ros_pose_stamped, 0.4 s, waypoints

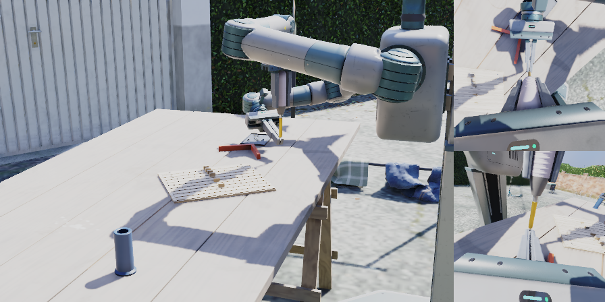R 481 -171 65, -62 72 -31, 76 65 0, 2. L 472 -161 199, 0 0 -100, -62 -78 0, 35. Base. Camera -41 1696 618, 34 -89 -29, -94 -35 -2
right_pose: {position: {x: 0.4812, y: -0.1711, z: 0.0654}, orientation: {x: -0.341, y: -0.736, z: -0.244, w: 0.532}}
right_gripper: {position: 0.0018}
left_pose: {position: {x: 0.4723, y: -0.1608, z: 0.1993}, orientation: {x: 0.945, y: -0.328, z: 0.001, w: 0.001}}
left_gripper: {position: 0.0352}
base: {forward: 0.0000, left: 0.0000, turn_left: 0.000}

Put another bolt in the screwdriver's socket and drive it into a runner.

right_pose: {position: {x: 0.4786, y: -0.1689, z: 0.0677}, orientation: {x: -0.341, y: -0.739, z: -0.242, w: 0.528}}
right_gripper: {position: 0.0000}
left_pose: {position: {x: 0.4719, y: -0.1605, z: 0.1986}, orientation: {x: 0.945, y: -0.328, z: 0.001, w: 0.001}}
left_gripper: {position: 0.0000}
